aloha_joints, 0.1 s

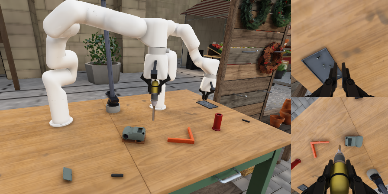R joints 35 19 16 84 -6 77 83, 442 95 279, 0 0 -100, -53 -85 0, 31. L joints -119 -5 49 145 6 44 -99, 185 667 88, -2 -10 -99, -40 -91 10, 10. Camera 1054 -230 480, -86 39 -33, 41 91 3
[-2.076, -0.081, 0.855, 2.531, 0.108, 0.770, -1.722, 0.12, 0.608, 0.339, 0.285, 1.473, -0.098, 1.343, 1.454, 0.35]

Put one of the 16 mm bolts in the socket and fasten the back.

[-2.108, 0.061, 0.811, 2.480, -0.088, 0.650, -1.641, 0.11, 0.609, 0.340, 0.285, 1.469, -0.098, 1.347, 1.454, 0.01]
